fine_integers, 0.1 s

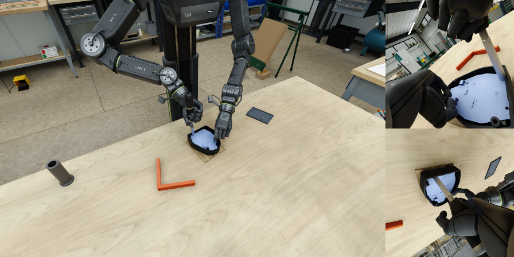R 502 -246 140, 90 -32 -28, 12 82 -56, 0, tips 38 49 87, 17 31 61, 5 32 59, -9 36 50, -18 32 47. L 529 -165 44, 15 -32 -94, -72 62 -32, 0, tips 14 -31 90, 15 -48 92, 6 -37 62, -8 -34 55, -18 -33 50. Base. Camera 947 -495 617, -63 34 -70, 49 87 -1
50164,-24604,14017,-2706,18897,-6674,0,3776,4922,8740,1667,3077,6052,452,3161,5925,-918,3578,4957,-1756,3205,4674,52930,-16461,4443,-12479,28229,-5625,0,1433,-3097,8985,1522,-4827,9216,555,-3660,6219,-813,-3383,5543,-1796,-3293,5012,0,0,0

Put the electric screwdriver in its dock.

50240,-24624,14366,-2704,18925,-6614,0,2875,6123,8138,1676,3611,4286,621,3767,4138,291,2369,4323,-1654,3105,4472,52928,-16411,3759,-12457,28177,-5748,154,1355,-2896,9115,1524,-4864,9203,553,-3638,6227,-814,-3391,5516,-1784,-3294,5019,-4,2,-1
